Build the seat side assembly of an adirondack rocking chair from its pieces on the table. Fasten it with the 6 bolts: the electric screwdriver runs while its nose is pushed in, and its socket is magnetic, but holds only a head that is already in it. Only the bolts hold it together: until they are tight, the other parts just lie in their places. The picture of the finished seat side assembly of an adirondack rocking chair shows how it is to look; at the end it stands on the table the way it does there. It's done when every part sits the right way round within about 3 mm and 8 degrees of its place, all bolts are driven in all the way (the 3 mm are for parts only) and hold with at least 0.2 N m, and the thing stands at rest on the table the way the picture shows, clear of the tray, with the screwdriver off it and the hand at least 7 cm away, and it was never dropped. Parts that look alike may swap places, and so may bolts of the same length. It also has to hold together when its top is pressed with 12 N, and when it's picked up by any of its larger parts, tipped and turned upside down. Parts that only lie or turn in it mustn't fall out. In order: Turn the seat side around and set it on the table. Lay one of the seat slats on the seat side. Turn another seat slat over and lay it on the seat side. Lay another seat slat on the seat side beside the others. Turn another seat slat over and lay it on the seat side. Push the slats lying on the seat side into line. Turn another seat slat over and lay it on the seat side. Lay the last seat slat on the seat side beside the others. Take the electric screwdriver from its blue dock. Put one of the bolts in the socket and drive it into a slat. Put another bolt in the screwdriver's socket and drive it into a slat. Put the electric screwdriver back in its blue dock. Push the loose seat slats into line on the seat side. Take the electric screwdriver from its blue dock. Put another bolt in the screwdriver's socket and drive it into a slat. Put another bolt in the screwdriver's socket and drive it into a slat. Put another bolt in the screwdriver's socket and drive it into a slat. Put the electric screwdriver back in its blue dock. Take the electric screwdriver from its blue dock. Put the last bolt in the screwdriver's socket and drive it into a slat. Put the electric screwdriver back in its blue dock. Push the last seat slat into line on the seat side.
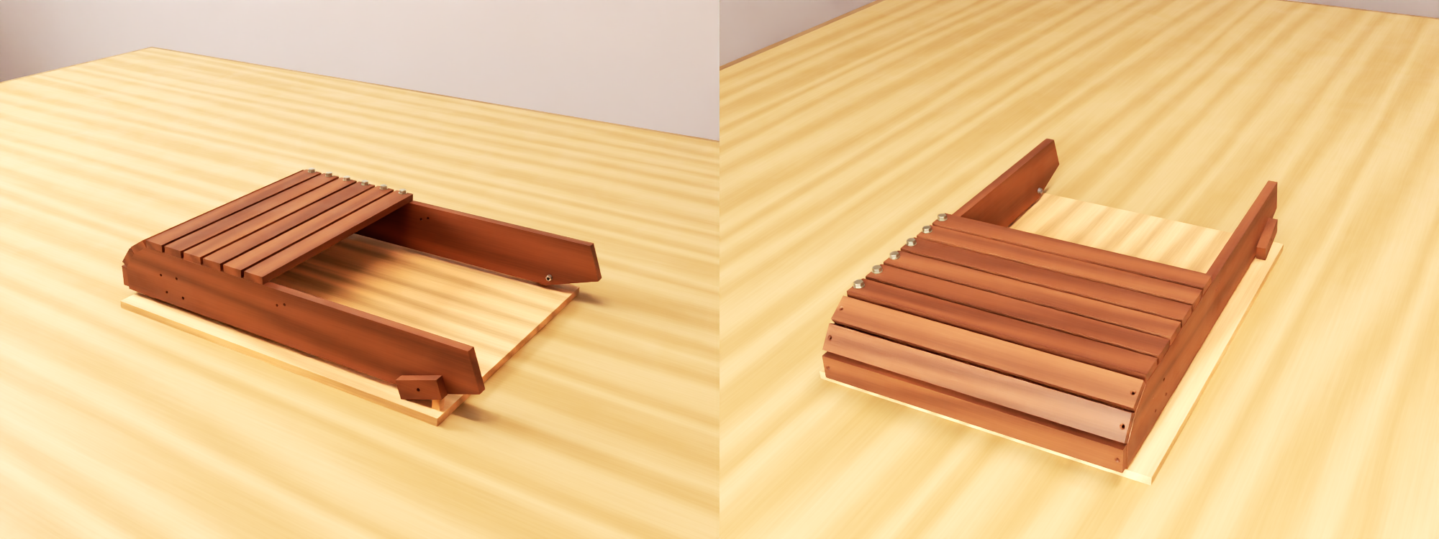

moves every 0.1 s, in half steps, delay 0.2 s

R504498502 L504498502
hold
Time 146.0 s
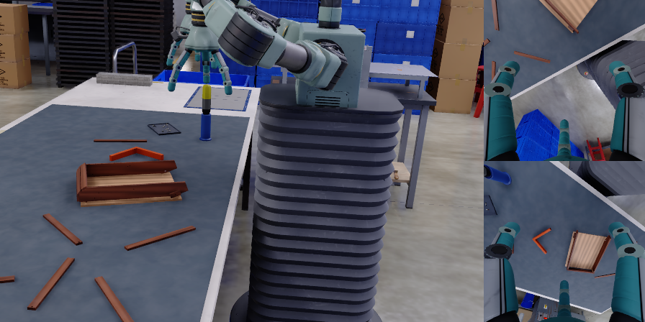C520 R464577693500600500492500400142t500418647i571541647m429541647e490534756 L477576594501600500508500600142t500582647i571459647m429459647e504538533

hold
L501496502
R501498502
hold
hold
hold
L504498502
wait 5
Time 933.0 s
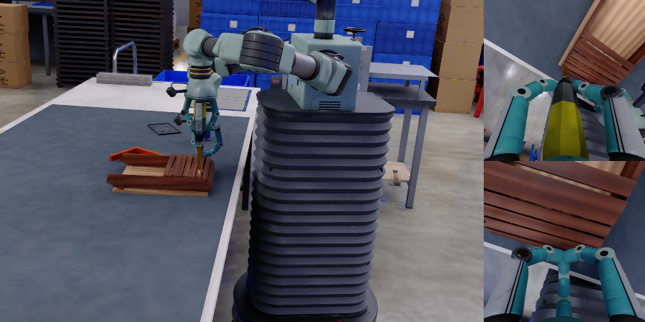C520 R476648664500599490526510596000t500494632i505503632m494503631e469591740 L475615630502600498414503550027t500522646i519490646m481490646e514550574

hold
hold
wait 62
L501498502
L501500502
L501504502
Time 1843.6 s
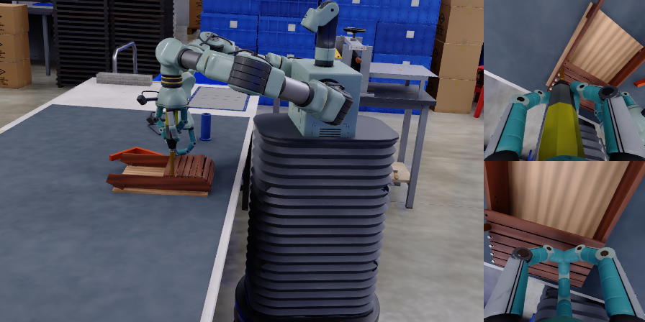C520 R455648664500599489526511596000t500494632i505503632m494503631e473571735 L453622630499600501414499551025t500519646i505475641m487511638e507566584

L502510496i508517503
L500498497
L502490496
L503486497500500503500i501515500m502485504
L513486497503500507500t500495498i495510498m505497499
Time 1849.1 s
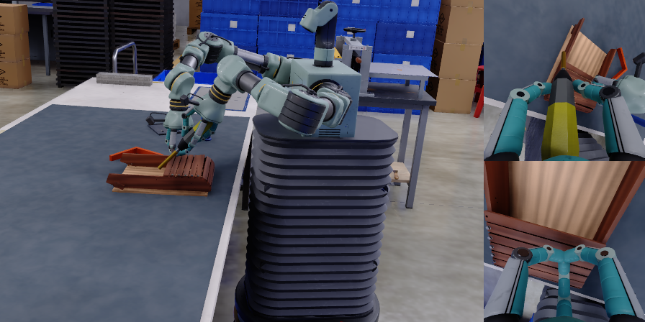C520 R455648663500599489526510596000t500494632i505503632m494503631e473571735 L469621623452586519427449546027t500522647i516481647m483496644e539581558

Li492509496
hold
Lt500494498i493509496
Lm505502497
Lt500495498i494509497m505501498
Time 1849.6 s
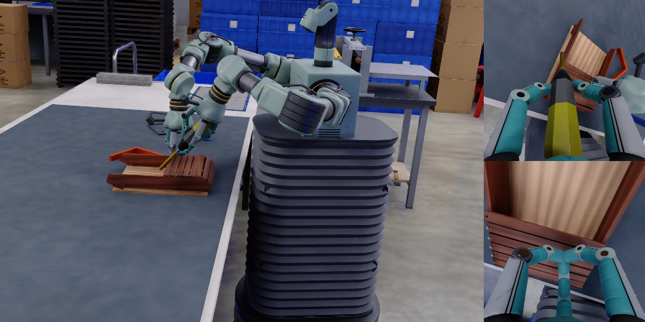C520 R455648663500599489526510596000t500494632i505503632m494503631e473571735 L469621623452586519427449546027t500522647i516481647m483496645e539581558

Lm504501498
Lm505502498
hold
hold
hold
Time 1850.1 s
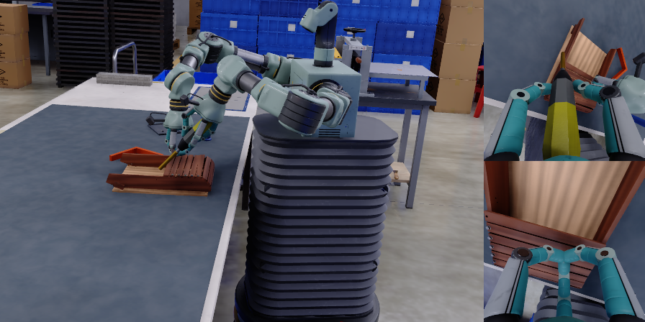C520 R455648663500599489526510596000t500494632i505503632m494503631e473571735 L469621623452586519427449546027t500523647i516481647m483495645e539581558

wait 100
L503490503499500498500
L503484503499500493500
L501472504500500484500
L501462504501500476500
L500452503501500466500i493508496
L500444503502500458500
L498442501502500452500
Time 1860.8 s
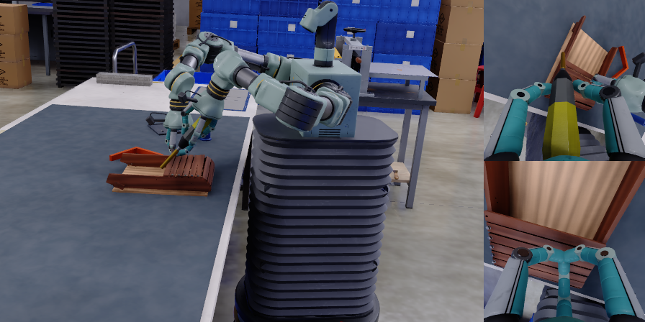C520 R455648663500599489526510596000t500494632i505503632m494503631e473571735 L469618623460590519423456545027t500523647i516481647m483496645e536577560

L498442504501500450500
L498446504501500450500t500494498i492508496m505503498
L498448504501500450500
L497448503501500450500
L497448503500500449500i493508496m505501498
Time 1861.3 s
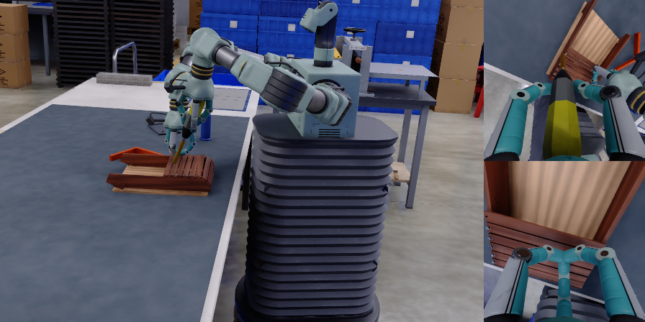C520 R455648663500599489526510596000t500494632i505503632m494503631e473571735 L469608623490597520413482545027t500523647i516481647m484496644e525567568

L497450503499500452500i494508497m504500499
L497456503499500457500t500494498
L500464503499500464500i495508497m503500499
L500472503500500474500t500495498m502499499
L501480502i495507497
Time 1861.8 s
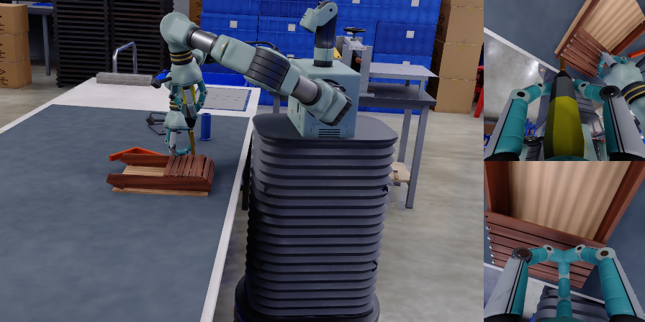C520 R455648663500599489526510596000t500494632i505503632m494503631e473571735 L469599623522595521411511545026t500523647i516482647m484497644e516557580

Li495507497m501498500
L501492502499500498500i494507497m501500500
Lt501493497i492507496m502502499
hold
L503496503
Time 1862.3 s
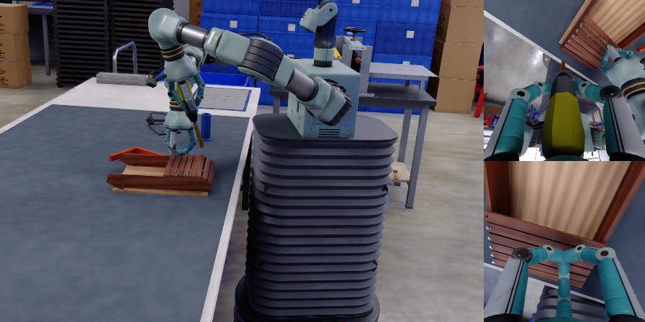C520 R455648663500599489526510596000t500494632i505503632m494503631e473571735 L469596623531593522413518545026t500524647i517483647m485496644e514555583

Lt501492497i492507496
Li491507496m503503498
Lt501491497m504503498
Lt501491497i491507496
Lt501491497
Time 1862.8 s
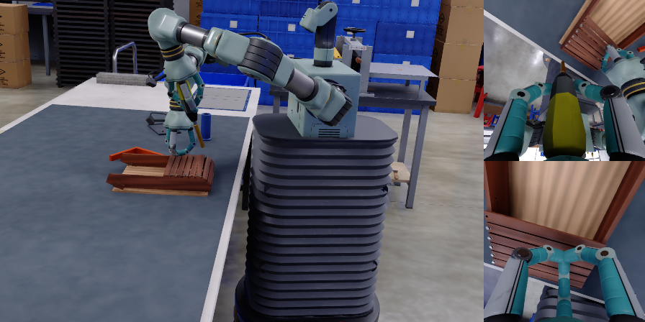C520 R455648663500599489526510596000t500494632i505503632m494503631e473571735 L469596623531593521413519545026t500524647i515482647m485497644e514555583

Lt501492497i493508496m503501499
Li495508497m502500499
Lt501493498m502499500
Li496507498
hold
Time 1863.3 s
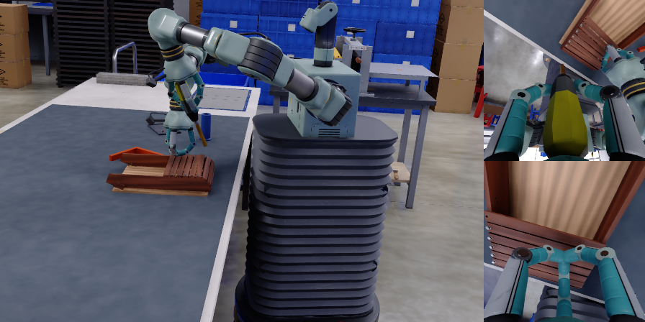C520 R455648663500599489526510596000t500494632i505503632m494503631e473571735 L469597623531593521413519545025t500524647i515482646m485498643e514555583

Lt500494498i497507498m501499500
Lt500495498i498507498m499497501
Lt500496498i498507498m498496501
Lt500497499i498507498m499495502
Li496507498
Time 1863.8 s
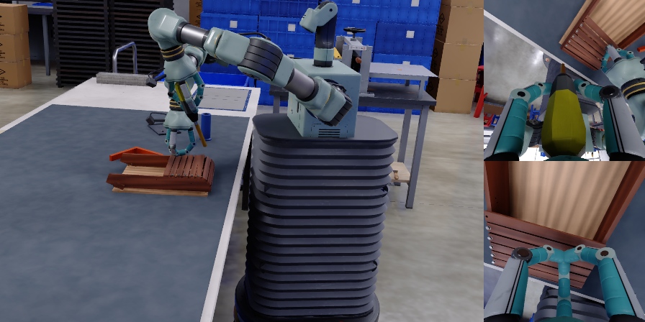C520 R455648663500599489526510596000t500494632i505503632m494503631e473571735 L469597623531593521413519545027t500524648i517483647m485495644e514555583

Lt500495498i492506496m502499499
Lm503501499
hold
Lt500493497i492506496m502503499
L503500503t500499500i505502502m496497502
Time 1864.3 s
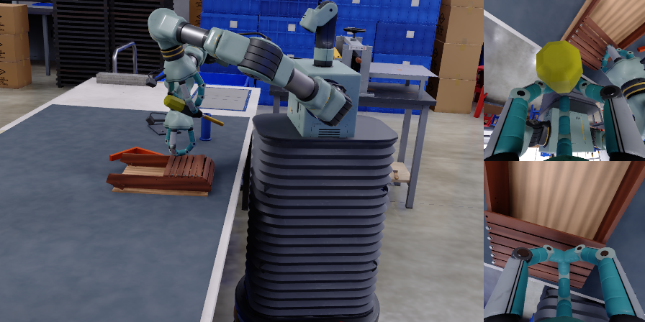C520 R455648663500599489526510596000t500494632i505503632m494503631e473571735 L469596623531593521413519545024t500523647i515486646m486492645e514555583

hold
hold
hold
hold
hold
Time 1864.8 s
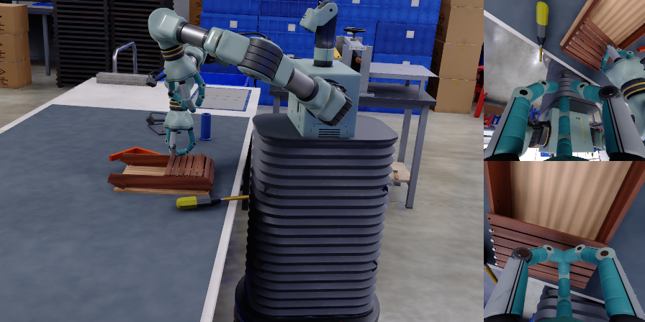C520 R455648663500599489526510596000t500494632i505503632m494503631e473571735 L469597623531593521413518545024t500520646i517490647m483490646e514555583

hold
hold
hold
hold
hold
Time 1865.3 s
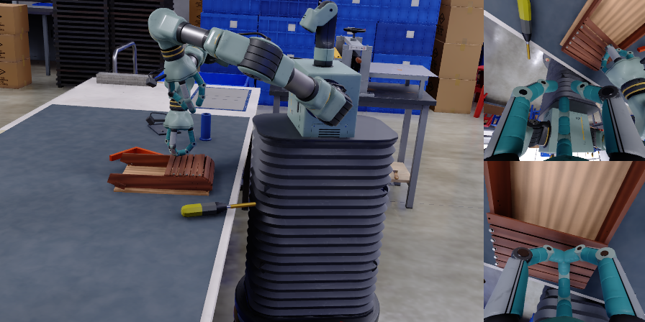C520 R455648663500599489526510596000t500494632i505503632m494503631e473571735 L469597623531593521413518545025t500521646i518490647m483490646e514555583

hold
hold
hold
hold
hold
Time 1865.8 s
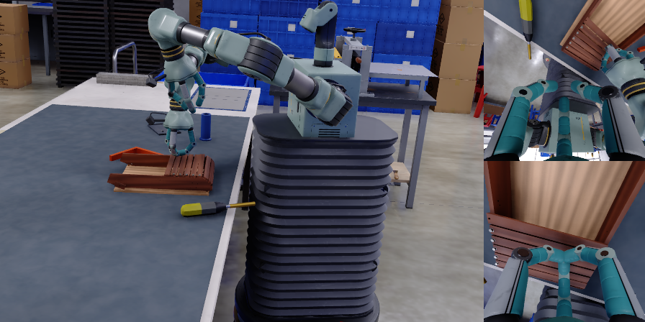C520 R455648663500599489526510596000t500494632i505503632m494503631e473571735 L469597623531593521413518545025t500521646i518490647m483490646e514555583

hold
hold
hold
hold
hold
hold
hold
hold
hold
hold
hold
hold
hold
hold
hold
hold
hold
hold
hold
hold
hold
hold
hold
hold
hold
hold
hold
hold
hold
L503496503
L503498503
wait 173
L503496503
R503488503 L503488503
R503472503e500480497 L503472503e495476504
R503452503e499458496 L503452503e495456504
R501436502e499442496 L504436502e494438502
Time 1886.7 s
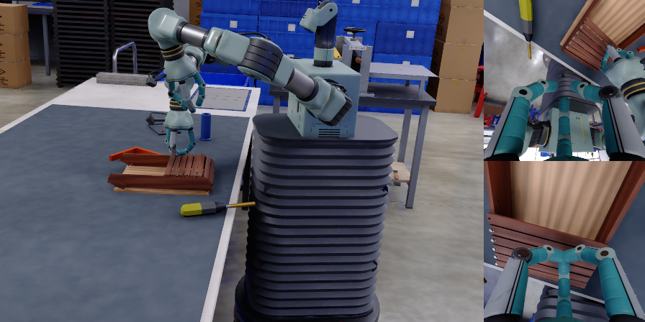C520 R455647663500599489526510596000t500494632i505503632m494503631e473570735 L469596623531593521413519545025t500521646i518490647m483490646e514554583

R501432502e496438495 L504432502e493434501
R503438500e496444495 L504438502e493440501
R501452502 L501452502
hold
hold
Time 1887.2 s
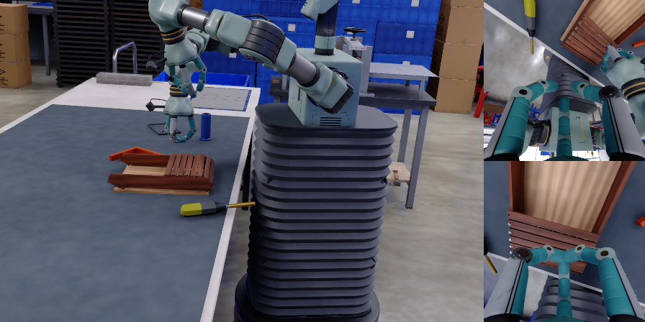C520 R455635663500599489526510596000t500494632i505503632m494503631e474558735 L469584623531593521413518545025t500521646i518490647m483490646e514543583

hold
hold
hold
hold
hold
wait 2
